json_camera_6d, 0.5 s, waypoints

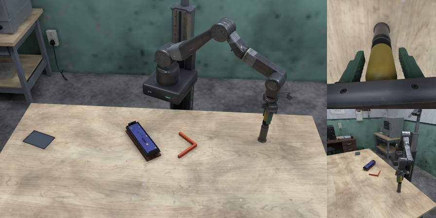R 536 47 1795, 2 77 64, 3 64 -77, 55. Base. Camera 1344, -2 -77 -64
{"arm": {"position": [0.536, 0.047, 1.795], "rotation": [0.999, -0.032, 0.011, 0.029, 0.639, -0.769], "gripper": 0.055}, "base": [0.000, 0.000, 0.000]}

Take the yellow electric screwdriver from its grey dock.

{"arm": {"position": [0.536, 0.043, 1.792], "rotation": [0.999, -0.030, 0.012, 0.029, 0.638, -0.769], "gripper": 0.000}, "base": [0.000, 0.000, 0.000]}
